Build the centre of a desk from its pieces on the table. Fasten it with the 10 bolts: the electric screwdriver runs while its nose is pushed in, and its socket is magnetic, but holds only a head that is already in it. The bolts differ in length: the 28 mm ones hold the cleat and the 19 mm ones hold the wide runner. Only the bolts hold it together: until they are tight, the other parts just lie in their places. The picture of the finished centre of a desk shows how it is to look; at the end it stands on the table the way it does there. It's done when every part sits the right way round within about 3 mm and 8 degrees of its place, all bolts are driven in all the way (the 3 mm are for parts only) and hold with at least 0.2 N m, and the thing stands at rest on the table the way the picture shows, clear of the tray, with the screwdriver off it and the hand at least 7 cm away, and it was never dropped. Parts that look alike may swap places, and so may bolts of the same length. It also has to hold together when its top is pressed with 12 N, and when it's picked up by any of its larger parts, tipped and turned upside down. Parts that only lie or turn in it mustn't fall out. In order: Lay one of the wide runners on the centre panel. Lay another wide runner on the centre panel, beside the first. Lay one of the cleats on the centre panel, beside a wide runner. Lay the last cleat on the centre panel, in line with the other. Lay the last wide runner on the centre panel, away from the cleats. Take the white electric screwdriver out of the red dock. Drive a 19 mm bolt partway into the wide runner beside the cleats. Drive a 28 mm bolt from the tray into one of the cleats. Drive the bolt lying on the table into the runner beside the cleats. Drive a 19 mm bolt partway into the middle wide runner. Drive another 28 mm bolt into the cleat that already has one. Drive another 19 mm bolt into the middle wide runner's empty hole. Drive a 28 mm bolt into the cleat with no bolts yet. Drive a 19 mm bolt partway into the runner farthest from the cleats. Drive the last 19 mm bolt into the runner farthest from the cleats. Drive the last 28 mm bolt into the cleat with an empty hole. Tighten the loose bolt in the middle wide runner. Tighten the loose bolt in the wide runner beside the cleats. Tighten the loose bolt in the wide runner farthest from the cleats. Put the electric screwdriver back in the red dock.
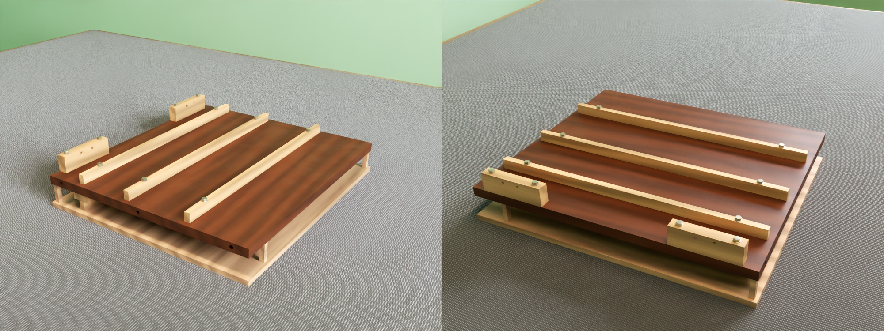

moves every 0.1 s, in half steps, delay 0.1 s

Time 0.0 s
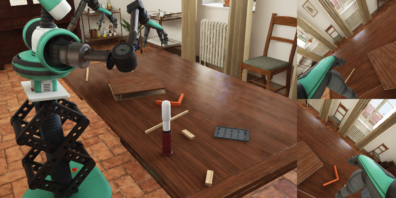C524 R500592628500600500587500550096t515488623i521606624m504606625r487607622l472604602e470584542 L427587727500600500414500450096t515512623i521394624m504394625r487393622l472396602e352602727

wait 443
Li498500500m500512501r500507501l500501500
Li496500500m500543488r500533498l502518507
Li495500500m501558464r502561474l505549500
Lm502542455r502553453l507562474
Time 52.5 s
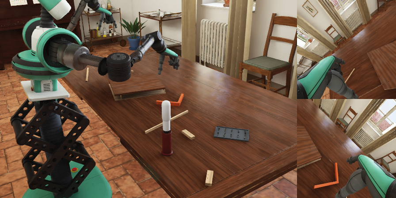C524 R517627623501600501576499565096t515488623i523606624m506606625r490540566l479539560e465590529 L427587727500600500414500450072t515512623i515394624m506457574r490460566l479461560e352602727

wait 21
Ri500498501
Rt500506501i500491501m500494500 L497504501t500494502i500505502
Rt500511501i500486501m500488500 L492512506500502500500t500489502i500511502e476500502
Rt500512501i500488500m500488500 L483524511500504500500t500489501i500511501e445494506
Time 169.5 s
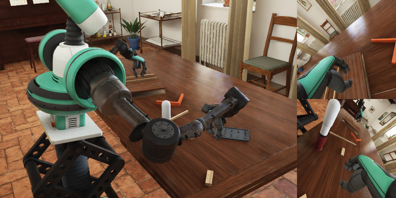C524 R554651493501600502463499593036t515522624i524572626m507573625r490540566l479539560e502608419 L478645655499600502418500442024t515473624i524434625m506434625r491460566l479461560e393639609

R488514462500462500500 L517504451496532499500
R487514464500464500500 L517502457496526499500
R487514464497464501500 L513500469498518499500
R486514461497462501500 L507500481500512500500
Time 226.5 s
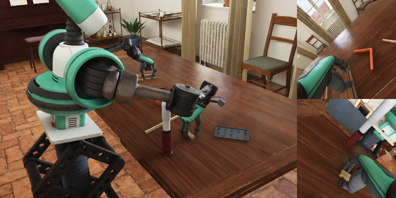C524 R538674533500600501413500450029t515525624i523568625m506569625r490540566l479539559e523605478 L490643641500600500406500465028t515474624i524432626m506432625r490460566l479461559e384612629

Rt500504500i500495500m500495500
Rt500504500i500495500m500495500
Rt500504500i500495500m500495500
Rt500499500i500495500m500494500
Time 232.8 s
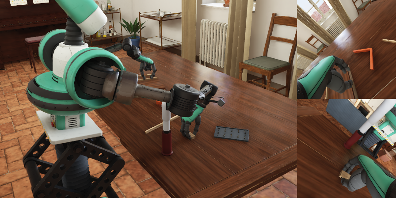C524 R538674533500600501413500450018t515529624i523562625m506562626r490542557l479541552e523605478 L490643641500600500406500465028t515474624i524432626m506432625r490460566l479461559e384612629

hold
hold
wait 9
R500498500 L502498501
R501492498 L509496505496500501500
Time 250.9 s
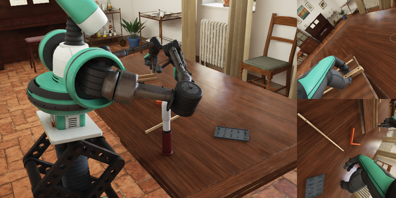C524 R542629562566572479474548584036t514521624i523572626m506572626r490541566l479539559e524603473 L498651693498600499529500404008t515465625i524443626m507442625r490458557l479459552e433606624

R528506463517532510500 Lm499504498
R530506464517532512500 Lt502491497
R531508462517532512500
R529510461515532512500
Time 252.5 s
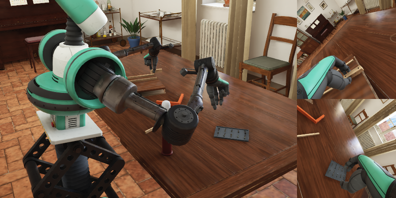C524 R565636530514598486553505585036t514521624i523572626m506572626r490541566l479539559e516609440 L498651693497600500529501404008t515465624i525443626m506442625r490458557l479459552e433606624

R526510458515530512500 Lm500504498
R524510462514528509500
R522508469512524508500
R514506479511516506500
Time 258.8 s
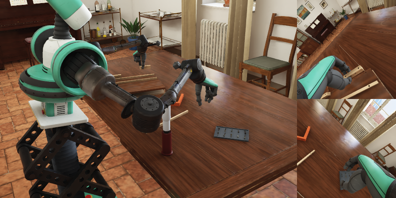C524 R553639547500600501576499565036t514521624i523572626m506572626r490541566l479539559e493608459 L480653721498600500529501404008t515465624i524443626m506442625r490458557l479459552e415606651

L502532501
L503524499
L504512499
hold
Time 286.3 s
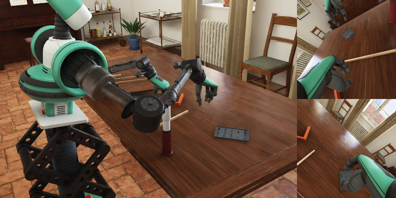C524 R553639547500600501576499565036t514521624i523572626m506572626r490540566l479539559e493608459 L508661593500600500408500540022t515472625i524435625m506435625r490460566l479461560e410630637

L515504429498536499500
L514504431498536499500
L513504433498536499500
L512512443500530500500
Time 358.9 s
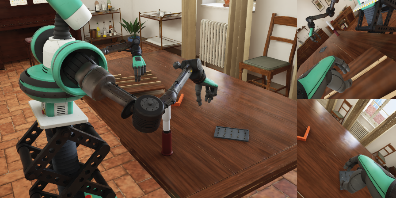C524 R553639547500600501576499565036t514521624i523572626m506572626r490540566l479539559e493608459 L473655669498600492478507597023t515472624i524434626m507434625r490459566l479461559e402611656

Lt543472488i507448490m500459504r499491535l499499517
Lt547455472i508434474m500434490r493449554l490476542
Lt530454466i506449471m499429470r488398524l477433534
Lt511466472i503474479r489409494l473421504
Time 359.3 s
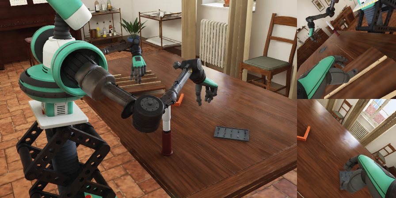C524 R553639547500600501576499565036t514521624i523572626m506572626r490540566l479539559e493608459 L473655669498600492478507597045t559446613i531382617m507391629r488448605l478458582e402611656

Lt500483487i502489488m499479480r494450476
Lt498493495r498483483l494479483
Lt498498499l498493491
Ll499496495
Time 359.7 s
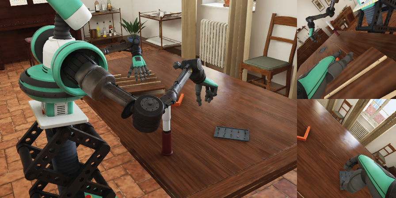C524 R553639547500600501576499565036t514521624i523572626m506572626r490540566l479539559e493608459 L473655669498600492478507597049t570413587i534354594m506344599r477355598l451380587e402611655

hold
hold
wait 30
L503500497500498500500
L510504489501494498500
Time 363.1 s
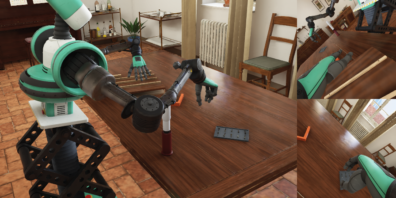C524 R553639547500600501576499565036t514521624i523572626m506572626r490540566l479539559e493608459 L473655669498600492478507597049t569412586i535354593m506343598r477352593l450376582e402611656

L523510476502486494500
L534514463501478492500e478514501
L545514446499472491500
L550512426493466489500e468520499
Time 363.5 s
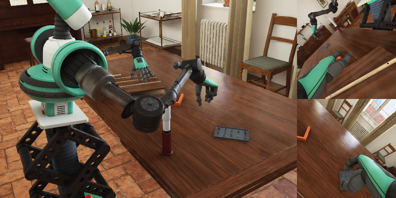C524 R553639547500600501576499565036t514521624i523572626m506572626r490540566l479539559e493608459 L478657665502600493469507595049t569412586i535354593m506343598r477352593l450376582e399613655

L554506407486462485500
L550498388478460484500e457524495
L544486371467458484500e455522497
L531472358458458487500e453522496
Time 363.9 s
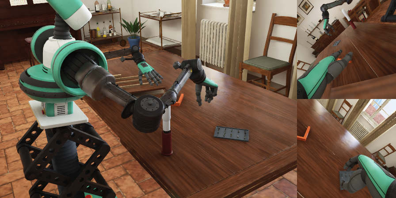C524 R553639547500600501576500565036t514521624i523572626m506572626r490540566l479539559e493608459 L489659646513598487446518582049t569413586i535354593m505343598r477352593l450376582e392618654

L518460354448462490500e452524491
L505448355441466492500e455520490
L493438364438468495500
L483436381439474499500e460514492
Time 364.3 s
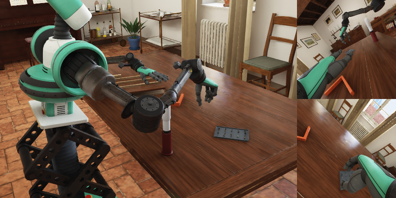C524 R553639547500600501576499565036t514521624i523572626m506572626r490540566l479539559e493608459 L494651615527588460429546553049t569413586i535354593m505343598r477352593l450376582e383622653

L480438402444480501500
L478446424453484502500
L482456445463490502500
L487472466476494502500
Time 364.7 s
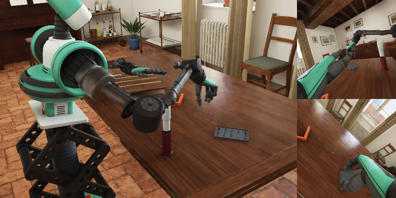C524 R553639547500600501576499565036t514521624i523572626m506572626r490540566l479539559e493608459 L491637593535567434422560520049t569413586i535354593m505343598r477352593l450376582e376624651

L493486485
hold
hold
hold
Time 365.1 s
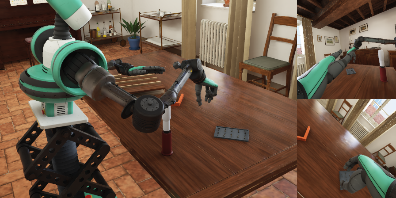C524 R553639547500600501576499565036t514521624i523572626m506572626r490540566l479539559e493608459 L489633588536560429421561511049t569413586i535354593m505343598r477352593l450376582e374625651

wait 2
L501500498
L498502493506504496500
L496504486516508491500
L493508478527514484500
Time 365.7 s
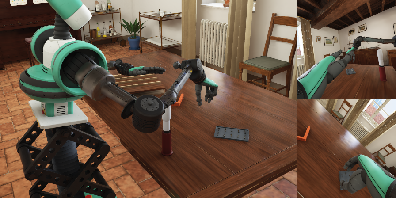C524 R553639547500600501576499565036t514521624i523572626m506572626r490540566l479539559e493608459 L489634587536561430423562514049t569413586i535354593m505343598r477352593l450376582e374625651

L489512471538520477500
L488516468546524472500
L489518466555528464500
L489522466565534460500e525506494
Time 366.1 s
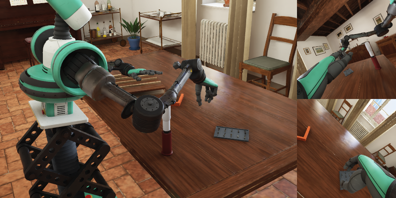C524 R553639547500600501576499565036t514521624i523572626m506572626r490540566l479539559e493608459 L487637582539574444439566544049t569413586i535354593m505343598r477352593l450376582e377626650

L490524469574538454500e529510491
L494524476580540448500e532508492
L501524485588542444500e534508493
L511522493590544443500e538506490
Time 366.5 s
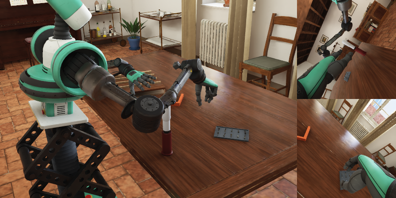C524 R553639547500600501576500565036t514521624i523572626m506572626r490540566l479539559e493608459 L487643577559578480484535592049t569413586i535354593m505343598r477352593l450376582e385628649

L519520500592544444500e538504488
L525514507595542442500e538504490
L531504513597542443500e538504490
L534490517600540444500e538502488
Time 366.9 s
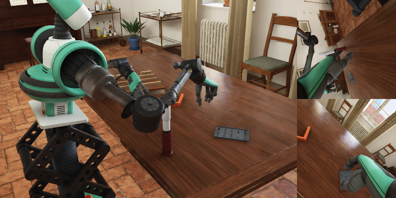C524 R553639547500600501576500565036t514521624i523572626m506572626r490540566l479539559e493608459 L492646579582557503514475596049t569413586i535354593m505343598r477352593l450376582e391628647

L537480515602538447500e536500487
L533480508598536450500e534500487
L528486499593534453500e529502489
L520490490590532456500e525502490
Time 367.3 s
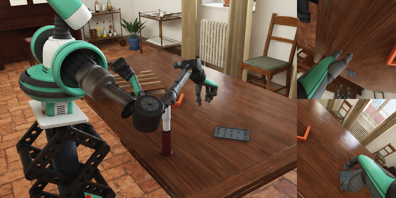C524 R553639547500600501576499565036t514521624i523572626m506572626r490540566l479539559e493608459 L501640581599513503511409540049t569413586i535354593m505343598r477352593l450376582e400629644

L515486482589530458500e523500489
L509478474587528459500e521498488
L501474466584526460500
L495472460582524461500e520500490
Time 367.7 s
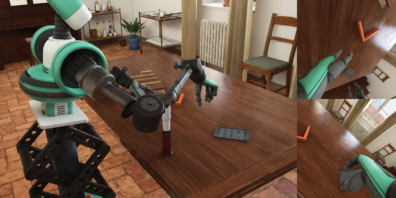C524 R553639547500600501576499565036t514521624i523572626m506572626r490540566l479539559e493608459 L503636576598490484487402484049t569413586i535354593m505343598r477352593l450376582e403629643

L488468457580522461500
L482466455575518461500e516502491
L477464451568516463500
L473468452563514465500e512500491
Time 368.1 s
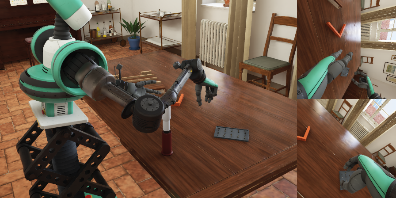C524 R553639547500600501576500565036t514521624i523572626m506572626r490540566l479539559e493608459 L500629566589480460457433439049t569413586i535354593m505343598r477352593l450376582e408628641

L469470455557512465500
L466476458550508467500
L467480461544506471500
L470480466537506473500e506502496
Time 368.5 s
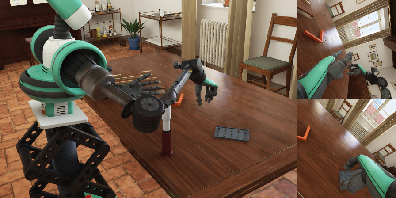C524 R553639547500600501576499565036t514521624i523572626m506572626r490540566l479539559e493608459 L492623555580480443440479423049t569413586i535354593m505343598r477352593l450376582e411627639

L472484471530506477500
L476488477523504483500
L483490483517502487500
L489494490510502491500
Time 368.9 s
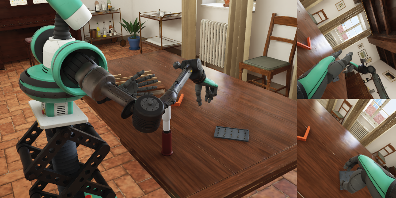C524 R553639547500600501576499565036t514521624i523572626m506572626r490540566l479539559e493608459 L488620550576480438437501423049t569413586i535354593m505343598r477352593l450376582e412627639

L493498495504502495500
hold
L500500500500500500500
hold
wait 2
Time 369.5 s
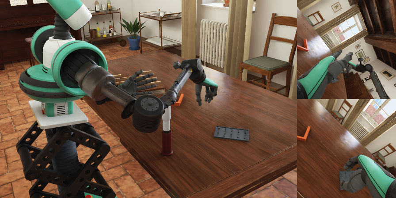C524 R553639547500600501576499565036t514521624i523572626m506572626r490540566l479539559e493608459 L487620549575480436436505423049t569413586i535354593m505343598r477352593l450376582e413627639

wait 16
L499502497
L498508493
L496518486
L497526480
L497530480
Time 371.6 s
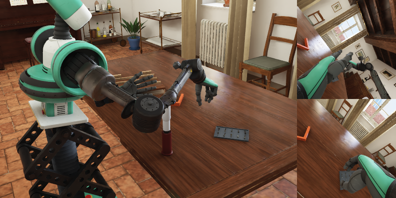C524 R553639547500600501576499565036t514521624i523572626m506572626r490540566l479539559e493608459 L486622547575480436436505423049t569413586i535354593m505343598r477352593l450376582e413628637

L498524482501498498500
L498518487
hold
hold
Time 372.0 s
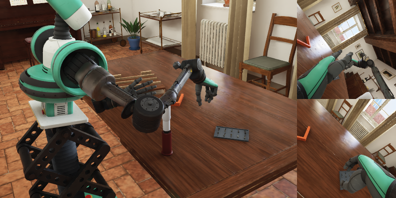C524 R553639547500600501576499565036t514521624i523572626m506572626r490540566l479539559e493608459 L486627544575480437437506423049t569413586i535354593m505343598r477352593l450376582e413632633

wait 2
L500500500
B500499500
B500491500
B500479500
B501467500
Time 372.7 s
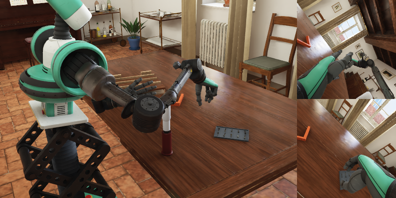C524 R553639547500600500576500565036t514521624i523572626m506572626r490540566l479539559e493608458 L486627543575479437437506423049t569413586i535354593m505343598r477352593l450376582e414632632

B501458500
B501452501
B501450501
B502452500
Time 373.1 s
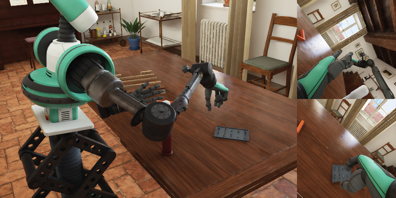C524 R563639532500600501576500565036t514521624i523572626m506572626r490540566l479539559e502608444 L495627528575480437437506423049t569413586i535354593m505343598r477352593l450376582e423632618

B501457500
B501466500
B501478500
hold
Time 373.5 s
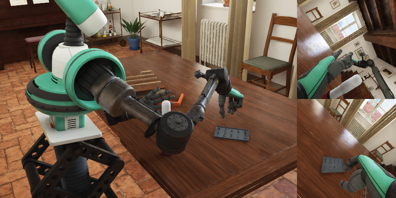C524 R573640516500600501576499565036t514521624i523572626m506572626r490540566l479539559e512608429 L505627512575480437437506423049t569413586i535354593m505343598r477352593l450376582e432632602

hold
hold
hold
hold
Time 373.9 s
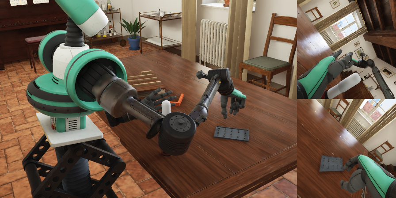C524 R573639516500600501576500565036t514521624i523572626m506572626r490540566l479539559e513608427 L506627512575479437437506423049t569413586i535354593m505343598r477352593l450376582e434632601

hold
hold
hold
hold
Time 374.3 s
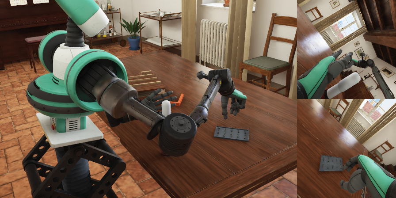C524 R574639515500600501576499565036t514521624i523572626m506572626r490540566l479539559e513608427 L506627511575480437437506423049t569413586i535354593m505343598r477352593l450376582e434632601

hold
hold
hold
hold
